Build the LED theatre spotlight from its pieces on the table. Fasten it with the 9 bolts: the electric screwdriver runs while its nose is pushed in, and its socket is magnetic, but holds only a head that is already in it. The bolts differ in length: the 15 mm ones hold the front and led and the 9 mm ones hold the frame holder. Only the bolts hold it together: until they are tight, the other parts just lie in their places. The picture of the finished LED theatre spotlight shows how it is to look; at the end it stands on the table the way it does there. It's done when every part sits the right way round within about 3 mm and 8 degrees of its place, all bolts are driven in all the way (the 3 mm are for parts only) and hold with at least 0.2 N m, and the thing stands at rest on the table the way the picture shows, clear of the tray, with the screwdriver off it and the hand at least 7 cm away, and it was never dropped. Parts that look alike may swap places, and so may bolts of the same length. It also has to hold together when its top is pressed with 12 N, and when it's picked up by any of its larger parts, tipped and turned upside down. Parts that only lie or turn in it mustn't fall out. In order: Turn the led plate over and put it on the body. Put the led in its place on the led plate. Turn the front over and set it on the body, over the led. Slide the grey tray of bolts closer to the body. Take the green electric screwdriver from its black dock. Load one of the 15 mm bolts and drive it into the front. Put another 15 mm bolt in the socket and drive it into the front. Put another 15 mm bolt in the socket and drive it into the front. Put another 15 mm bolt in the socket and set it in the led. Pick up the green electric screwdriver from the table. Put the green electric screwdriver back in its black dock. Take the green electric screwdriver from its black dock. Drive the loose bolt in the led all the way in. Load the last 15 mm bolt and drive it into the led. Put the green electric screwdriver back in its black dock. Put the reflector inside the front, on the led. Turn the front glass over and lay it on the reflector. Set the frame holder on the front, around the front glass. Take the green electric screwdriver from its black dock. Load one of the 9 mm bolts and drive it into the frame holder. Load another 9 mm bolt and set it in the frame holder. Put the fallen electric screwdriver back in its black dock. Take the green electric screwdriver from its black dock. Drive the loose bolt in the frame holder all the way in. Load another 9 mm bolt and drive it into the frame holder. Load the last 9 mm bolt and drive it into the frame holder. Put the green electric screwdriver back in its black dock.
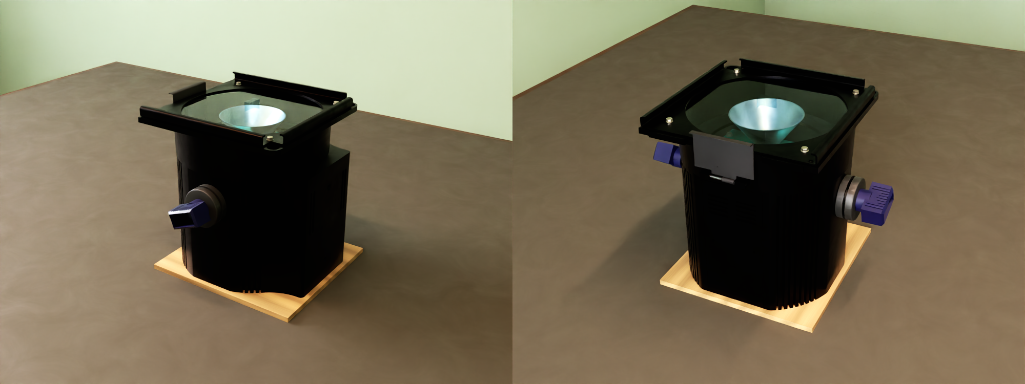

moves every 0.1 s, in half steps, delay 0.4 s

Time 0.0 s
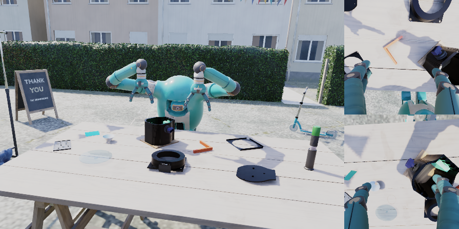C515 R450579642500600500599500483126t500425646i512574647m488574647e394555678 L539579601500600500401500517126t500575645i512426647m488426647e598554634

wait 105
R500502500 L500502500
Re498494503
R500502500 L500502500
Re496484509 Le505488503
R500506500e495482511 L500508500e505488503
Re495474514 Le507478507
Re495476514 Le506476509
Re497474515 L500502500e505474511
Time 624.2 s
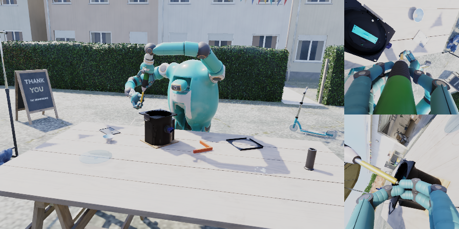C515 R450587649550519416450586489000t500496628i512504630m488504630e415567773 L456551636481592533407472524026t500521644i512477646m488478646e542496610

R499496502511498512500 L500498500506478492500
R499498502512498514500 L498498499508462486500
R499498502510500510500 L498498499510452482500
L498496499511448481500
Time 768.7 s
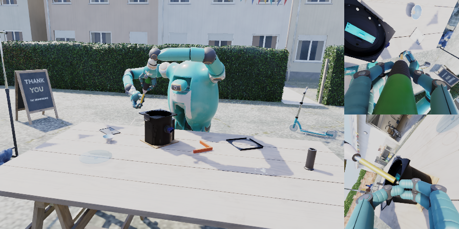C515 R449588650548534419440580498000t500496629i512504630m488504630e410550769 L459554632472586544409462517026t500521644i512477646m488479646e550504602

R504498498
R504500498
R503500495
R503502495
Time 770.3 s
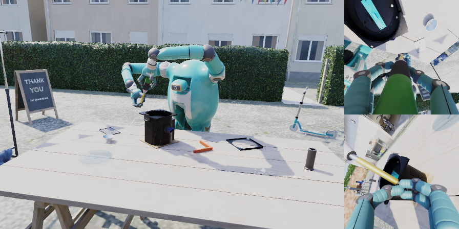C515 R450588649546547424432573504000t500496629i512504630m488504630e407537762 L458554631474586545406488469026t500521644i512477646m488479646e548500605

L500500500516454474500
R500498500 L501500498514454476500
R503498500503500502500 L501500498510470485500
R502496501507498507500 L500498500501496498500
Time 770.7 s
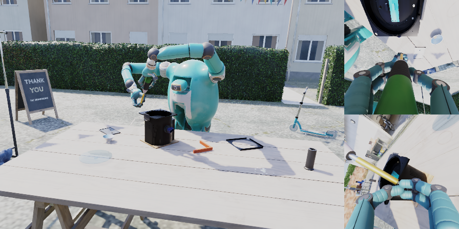C515 R450588649546547424432573504000t500496628i512504630m488504630e407536762 L458554631474585546422510438026t500521644i512477646m488479646e548497606

R499496502511498512500 L500500500493520510500
R497496500512498511500t500502499i500498499m500498499 L500500503489534519500
R497496500509500508500e500464483 L502498501490530518500
Le500498500
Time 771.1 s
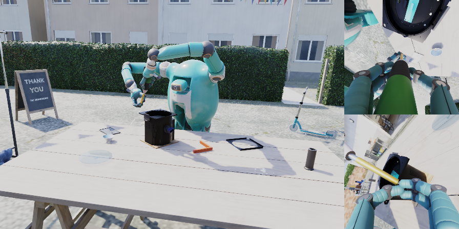C515 R450588649545548425431572505000t500496628i512504630m488504630e407535762 L458554631474584547443526422026t500521644i512477646m488479646e547495608

hold
hold
R502502501
hold
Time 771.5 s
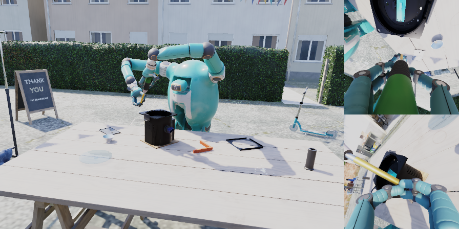C515 R449587649542557429426567509000t500496629i512504630m488504630e407527758 L458554631474585546426514434026t500521644i512477646m488479646e548496606

L500498500
hold
hold
R500500500
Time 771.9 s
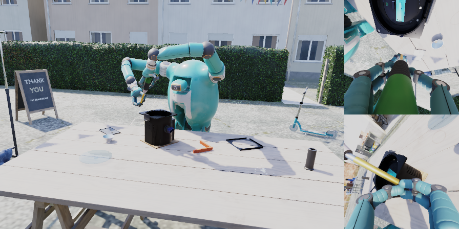C515 R449587649542557429426567510000t500496629i512504630m488504630e407526758 L458554631474585546426514434026t500521644i512477646m488479646e548496607

R500502500
R499504502
R498506503
R497508505
R495512507
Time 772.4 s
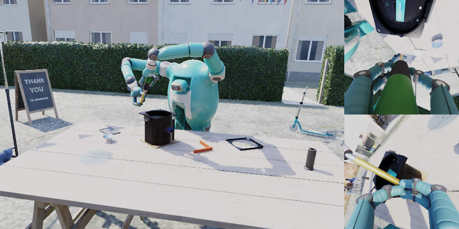C515 R449587649542557429426567510000t500496629i512504630m488504630e407526758 L458554631474585546426514434026t500521644i512477646m488479646e548496607

R495510507t500501499m500499499
hold
hold
R502502501
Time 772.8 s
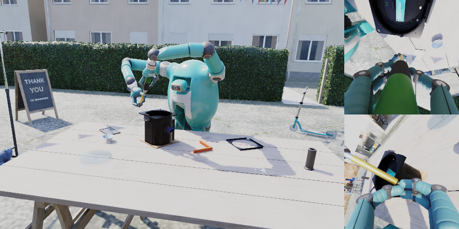C515 R449588650542557429426567510000t500496629i512504630m488504630e407527758 L458554631474585546426514434026t500521644i512477646m488479646e548496607

hold
hold
hold
hold
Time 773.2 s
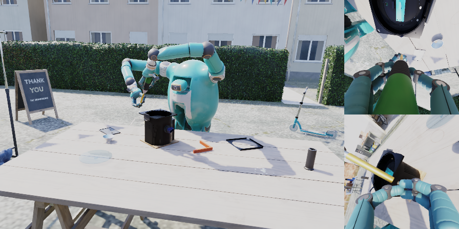C515 R448590651542557429426567509000t500495629i512504630m488504630e407528759 L458554631474585546426514434026t500521644i512477646m488479646e548496607

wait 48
R500498500493500493500t500502499m500498499
R500498500481502485500
R498500503475502480500
R498498503473502479500
R496498502481504485500t500503499i500497499m500497499
R498500499t500503498
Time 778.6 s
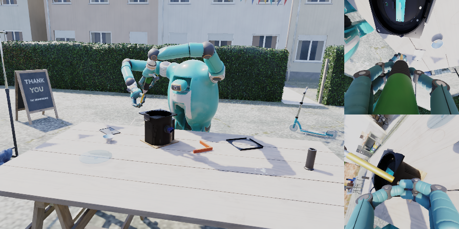C515 R449589651543554428427568508000t500495629i512504630m488504630e407530760 L458554631474585546426514434026t500521644i512477646m488479646e548496607

R501500498497500498500
Rm500498499
Rt500502499
hold
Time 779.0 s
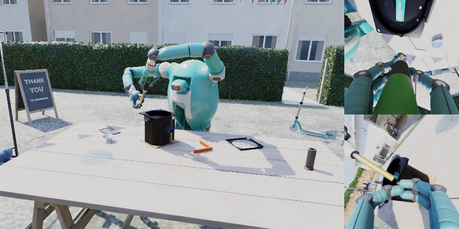C515 R448589651548536420438578498000t500496629i512504630m488504630e409548769 L458554631474585546427514434026t500521644i512477646m488479646e548496607

hold
Ri500498499
hold
hold
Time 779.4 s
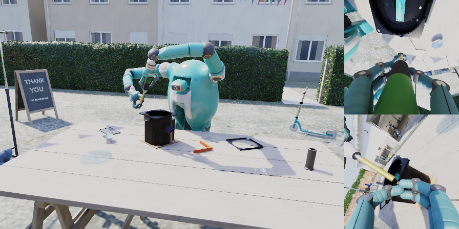C515 R448589651548534419438579496000t500496629i512503630m488504630e410550770 L458554631474585546427514434026t500521644i512477646m488479646e548496607

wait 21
R502496497502504497500
R505490493503506492500
R503490495
R502492497
hold
R502498497
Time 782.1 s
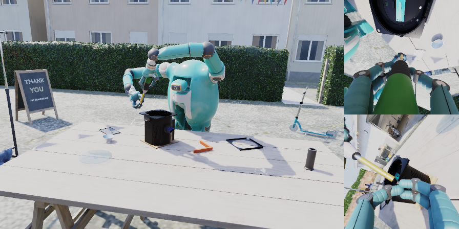C515 R448589650547534419439579498000t500496629i512503630m488504630e410549769 L458554631474585546427514434026t500521644i512477646m488479646e548496607

R505500496
R505500496
R505502496
R505502496502500501500 L500498500499502502500
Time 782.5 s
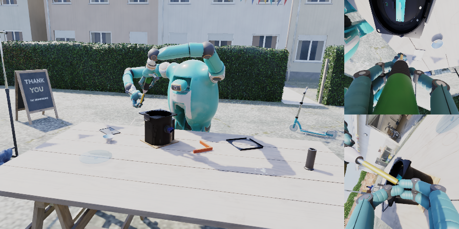C515 R449587650547533418441581499000t500496629i512503630m488504630e409548769 L458554631474585546427514434026t500521644i512477646m488479646e548496607

R501500498507498505500 L500498500498508503500
R499498502512498511500 L500498500494516508500
R499496502514498512500 L500498500490530518500
R497496500512498511500 L502498501487540522500
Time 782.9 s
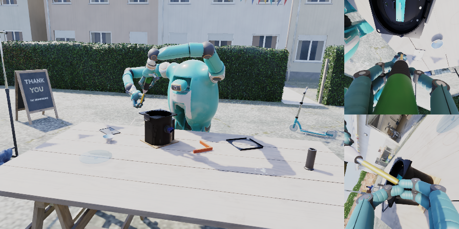C515 R450587649547533418441581499000t500496629i512503630m488504630e409548768 L458554631474585546427514434026t500521644i512477646m488479646e548496607

R499498502507498507500 L502498501484544526500
L500496503483546527500
L500498503484546526500
L500498503484546526500
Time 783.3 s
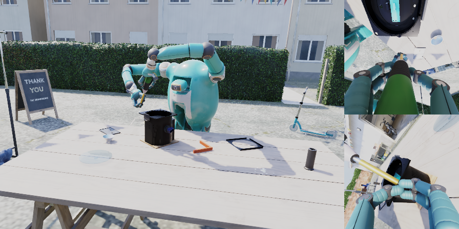C515 R450587649546542421436577504000t500496629i512503630m488504630e407539764 L458554631474585546418505443026t500521644i512477646m488479646e548497606

L502498501484546526500
L502498501484546526500
L502498501484544526500e506506495
L503498502483544527500
